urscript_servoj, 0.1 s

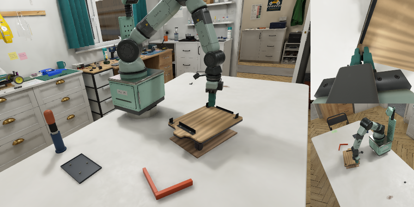R joints -29 45 -17 116 30 24 -21, 408 83 106, -1 0 -100, 17 -99 0, 11. Camera 717 -763 517, -57 71 -41, 80 59 -8
servoj([-0.5093, 0.7828, -0.2958, 2.0301, 0.5318, 0.4138, -0.3667])
rq_move(225)

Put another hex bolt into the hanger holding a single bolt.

servoj([-0.5333, 0.7427, -0.3273, 2.0291, 0.5085, 0.4587, -0.3444])
